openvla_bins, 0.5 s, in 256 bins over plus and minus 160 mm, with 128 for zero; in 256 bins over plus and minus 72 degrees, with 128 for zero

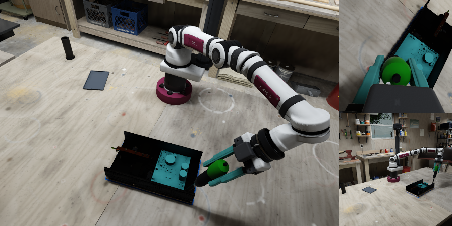R 104 150 528, -65 53 55, -21 -82 53, 37. Camera 1432, 8 -69 -72

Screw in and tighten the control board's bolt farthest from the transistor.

127 130 131 128 128 128 65
